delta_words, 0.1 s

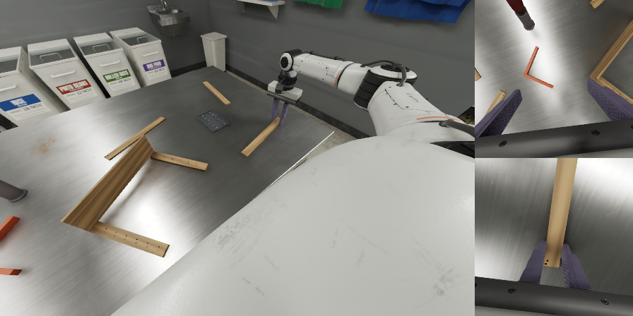R 188 470 610, 0 100 0, -78 0 63, 30. L -537 225 57, -10 98 18, 87 0 49, 128. Base. Head -40 51. Camera 483, 0 78 63, 100 0 0

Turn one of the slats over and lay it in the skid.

R left 1 up 8 tipaway 0 close 10 B500500500
